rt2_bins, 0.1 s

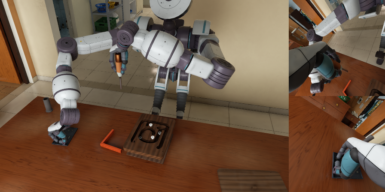R 748 -506 2, 0 0 -100, -22 -98 0, 1, tips 24 43 132, 27 74 134, 9 54 91. L 520 -192 398, 7 -1 -100, 57 82 4, 24, tips 21 -33 153, 34 -77 154, 8 -78 153. Base. Camera 1540 242 971, -79 -23 -56, -27 96 -2

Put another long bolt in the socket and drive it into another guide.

0 128 128 128 128 128 128 255 128 128 128 128 128 128 128 128 127 128 128 128 128 128 128 236 128 128 128 128 128 128 128 128 128 128 128 128
